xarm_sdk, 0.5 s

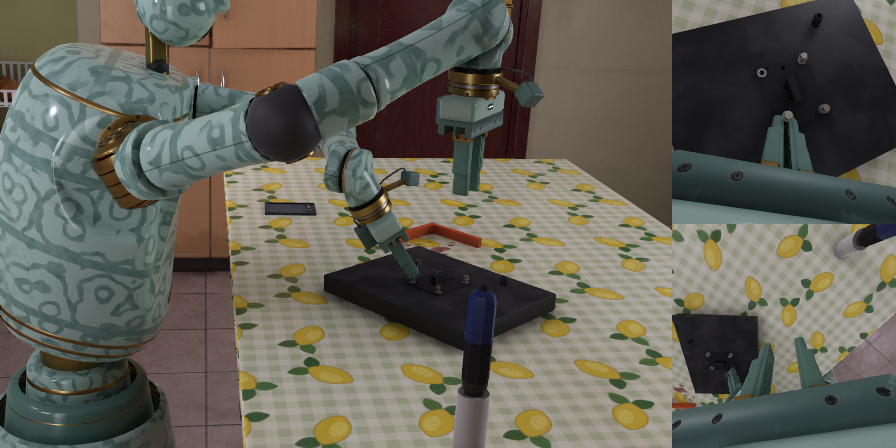R 569 -380 293, 0 0 -100, -63 -78 0, 26. L 569 -99 63, 55 3 -84, 5 -100 0, 4. Base. Camera 212 -1537 617, 15 94 -31, 99 -14 4
right.set_servo_cartesian([569.2, -379.8, 293.0, 179.9, -0.2, -38.7])
right.set_gripper_position(202)
left.set_servo_cartesian([569.4, -98.8, 62.7, -179.9, -33.1, 3.0])
left.set_gripper_position(30)
base.move(0.0, 0.0, 0.0)

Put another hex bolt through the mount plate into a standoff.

right.set_servo_cartesian([569.5, -379.9, 292.7, 179.9, -0.3, -38.7])
left.set_servo_cartesian([565.7, -99.5, 60.4, -180.3, -42.1, 3.4])
left.set_gripper_position(2)
